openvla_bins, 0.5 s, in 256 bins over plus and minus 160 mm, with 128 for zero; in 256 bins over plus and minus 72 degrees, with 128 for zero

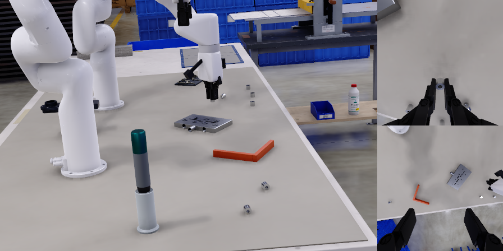R -10 -308 1683, 7 93 37, 8 -37 92, 86. L 85 -120 2134, 7 96 28, -53 -20 83, 15. Camera 588, -7 -95 -30

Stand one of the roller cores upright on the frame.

192 173 107 163 166 154 79 124 109 90 91 90 124 1
